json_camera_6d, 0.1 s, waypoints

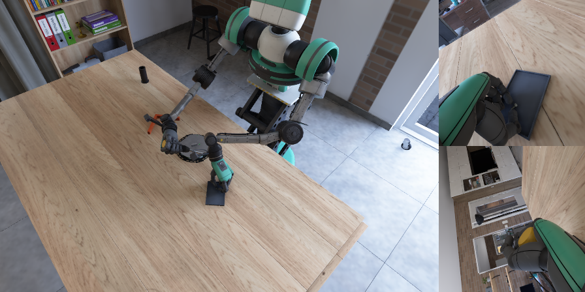R -169 -7 1052, 52 1 -85, -28 95 -16, 0, tips 35 64 103, 20 38 68, 6 36 67, -9 33 63, -22 32 60. L -7 182 1189, -16 75 64, -69 -55 47, 3, tips 17 -34 106, 18 -61 107, 6 -44 73, -10 -40 65, -21 -39 58. Base. Camera 1774, 1 -66 -75
{"right": {"position": [-0.169, -0.007, 1.052], "rotation": [-0.806, -0.319, -0.498, -0.280, 0.947, -0.155], "gripper": 0.000, "thumb": [0.035, 0.064, 0.103], "index": [0.020, 0.038, 0.068], "middle": [0.006, 0.036, 0.067], "ring": [-0.009, 0.033, 0.063], "little": [-0.022, 0.032, 0.060]}, "left": {"position": [-0.007, 0.182, 1.189], "rotation": [-0.708, 0.362, -0.606, -0.686, -0.554, 0.471], "gripper": 0.003, "thumb": [0.017, -0.034, 0.106], "index": [0.018, -0.061, 0.107], "middle": [0.006, -0.044, 0.073], "ring": [-0.010, -0.040, 0.065], "little": [-0.021, -0.039, 0.058]}, "base": [0.000, 0.000, 0.000]}

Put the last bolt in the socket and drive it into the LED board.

{"right": {"position": [-0.170, -0.007, 1.052], "rotation": [-0.806, -0.318, -0.499, -0.280, 0.948, -0.152], "gripper": 0.000, "thumb": [0.034, 0.065, 0.102], "index": [0.020, 0.045, 0.057], "middle": [0.006, 0.044, 0.060], "ring": [-0.011, 0.043, 0.053], "little": [-0.021, 0.043, 0.049]}, "left": {"position": [-0.007, 0.183, 1.190], "rotation": [-0.710, 0.358, -0.606, -0.684, -0.553, 0.476], "gripper": 0.002, "thumb": [0.017, -0.034, 0.106], "index": [0.018, -0.060, 0.108], "middle": [0.006, -0.043, 0.074], "ring": [-0.010, -0.040, 0.066], "little": [-0.021, -0.039, 0.060]}, "base": [0.000, 0.000, -0.001]}
